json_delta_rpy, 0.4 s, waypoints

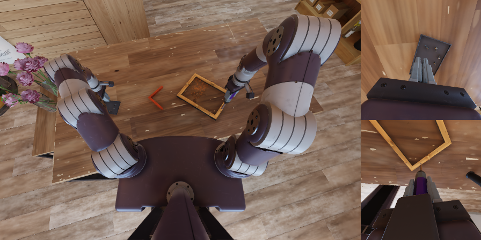R 398 -261 211, 1 1 -100, 50 -86 -1, 31. L 465 468 62, -1 -1 -100, -100 0 1, 6. Base. Head 0 68. Camera 0 1 850, 37 0 -93, 0 -100 0

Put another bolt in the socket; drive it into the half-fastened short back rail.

{"right": {"position": {"x": 0.0, "y": 0.2, "z": 1.0}, "grip": 0.00}, "left": {"position": {"x": 1.9, "y": 47.0, "z": -17.7}, "rotation": {"roll": 3.3, "pitch": -0.1, "yaw": 0.0}, "grip": 0.09}, "base": {"forward": 0.0, "left": 0.1, "turn_left": 0.0}}
